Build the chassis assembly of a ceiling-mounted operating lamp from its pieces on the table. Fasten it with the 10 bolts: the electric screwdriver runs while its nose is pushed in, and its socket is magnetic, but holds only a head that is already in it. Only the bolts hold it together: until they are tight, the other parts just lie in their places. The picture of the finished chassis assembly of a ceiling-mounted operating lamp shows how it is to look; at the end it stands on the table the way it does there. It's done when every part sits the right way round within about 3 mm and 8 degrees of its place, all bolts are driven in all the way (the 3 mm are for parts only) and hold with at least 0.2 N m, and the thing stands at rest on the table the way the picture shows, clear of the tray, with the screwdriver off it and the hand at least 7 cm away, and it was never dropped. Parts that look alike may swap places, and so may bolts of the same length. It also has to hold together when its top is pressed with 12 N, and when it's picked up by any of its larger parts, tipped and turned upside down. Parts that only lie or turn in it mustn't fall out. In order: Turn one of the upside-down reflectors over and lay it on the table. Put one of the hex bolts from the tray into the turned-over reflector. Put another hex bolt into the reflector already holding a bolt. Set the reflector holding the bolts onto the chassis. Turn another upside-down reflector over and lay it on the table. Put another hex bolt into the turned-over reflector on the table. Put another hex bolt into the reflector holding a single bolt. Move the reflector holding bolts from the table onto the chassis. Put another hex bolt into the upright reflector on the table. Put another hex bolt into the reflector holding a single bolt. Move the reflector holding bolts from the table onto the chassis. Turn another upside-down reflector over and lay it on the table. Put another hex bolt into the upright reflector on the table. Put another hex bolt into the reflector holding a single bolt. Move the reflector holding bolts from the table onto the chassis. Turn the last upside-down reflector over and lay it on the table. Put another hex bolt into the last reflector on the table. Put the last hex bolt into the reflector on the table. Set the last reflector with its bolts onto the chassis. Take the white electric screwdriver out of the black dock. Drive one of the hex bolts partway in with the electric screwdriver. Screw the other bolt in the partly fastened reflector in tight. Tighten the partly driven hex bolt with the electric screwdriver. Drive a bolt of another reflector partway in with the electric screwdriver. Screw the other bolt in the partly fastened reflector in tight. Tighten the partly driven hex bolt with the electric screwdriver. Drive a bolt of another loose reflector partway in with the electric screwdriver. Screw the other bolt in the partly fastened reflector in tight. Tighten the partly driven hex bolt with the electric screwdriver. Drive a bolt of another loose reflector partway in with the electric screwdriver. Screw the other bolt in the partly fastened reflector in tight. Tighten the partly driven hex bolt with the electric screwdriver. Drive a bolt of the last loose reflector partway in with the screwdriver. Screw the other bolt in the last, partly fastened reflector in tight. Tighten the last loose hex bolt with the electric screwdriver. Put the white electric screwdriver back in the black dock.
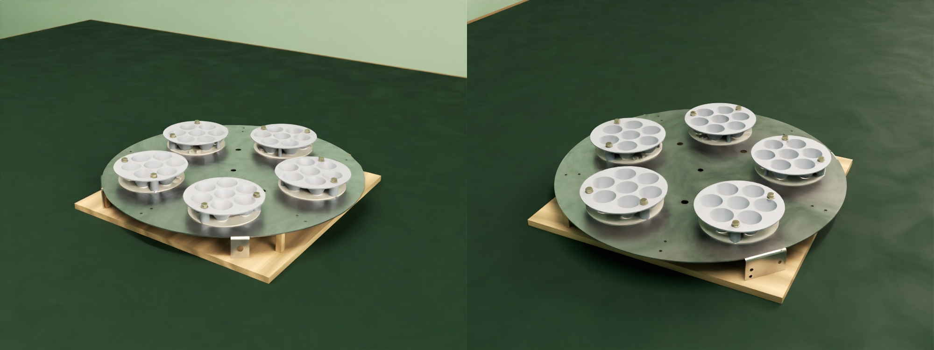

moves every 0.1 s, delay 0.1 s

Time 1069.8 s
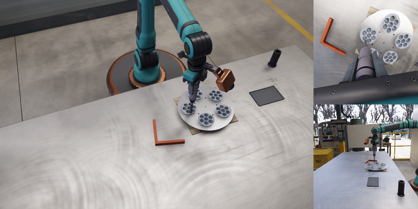C551 R543711441504600497560500580033

hold
hold
hold
hold
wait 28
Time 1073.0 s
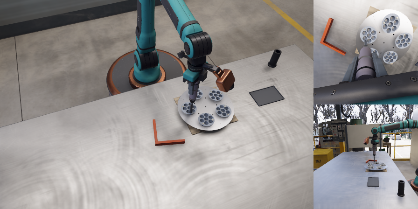C551 R543711441504600497560500580033

hold
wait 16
R500501502499500500500
R500500505497500500500
R500499509494500500500
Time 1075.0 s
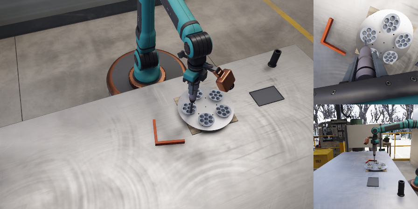C551 R543711442504600496560501580033

R500499513491500500500
R500500514489500501500
R501501515489500501500
R501501515489500501500
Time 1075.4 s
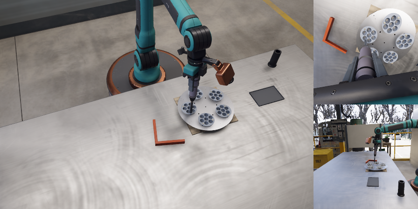C551 R543710446503599483560512579033

R500501516489500501500
R500501516489500501500
R500502516489500501500
R501502515490500501500
